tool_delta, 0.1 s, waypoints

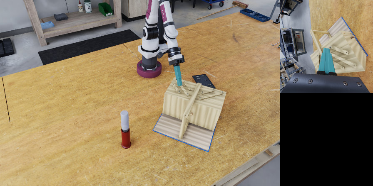R 201 669 813, 19 75 -63, -27 66 70, 0. Camera 880, 1 67 74, 100 -1 0

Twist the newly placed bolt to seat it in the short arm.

R499500500496509479501
